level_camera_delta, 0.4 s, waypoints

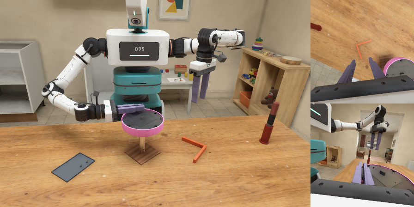R -44 455 887, 96 -2 27, 27 1 -96, 6. L 207 386 866, 0 100 0, -70 0 -72, 52. Base. Camera 655, 2 44 90, 100 -4 0

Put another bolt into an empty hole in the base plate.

R502501496500501500494 L500500500500500500500 B500500500
